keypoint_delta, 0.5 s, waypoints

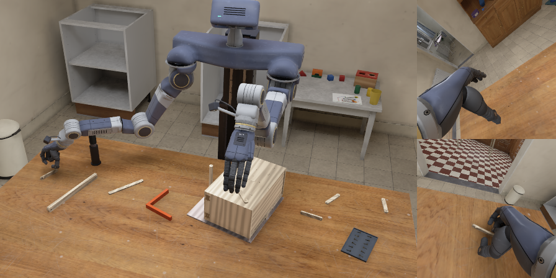R -682 1170 1598, -14 96 -25, -81 3 59, 20, tips 17 22 106, 17 72 107, 7 43 74, -10 40 66, -22 39 59. L 85 778 1033, 0 100 0, 28 0 96, 96, tips 15 12 123, 21 -106 124, 4 -106 125, -13 -107 122, -28 -104 102. Base. Camera 1230, 1 53 85, 100 -2 0

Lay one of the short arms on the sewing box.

R497504511496503504491500512t499499500i500500500m500501500r500500500l500500500 L501500499 B500500500
